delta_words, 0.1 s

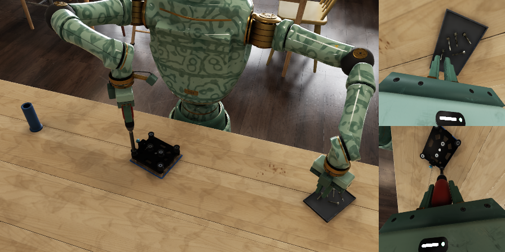R -178 693 746, 1 100 0, 22 0 -98, 34. L 437 879 592, 0 100 0, 66 0 -75, 12. Base. Camera 917, 1 71 71, 100 -2 0

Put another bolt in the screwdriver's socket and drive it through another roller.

R down 1 tipaway 0 close 34 L right 0 open 3 B500500500
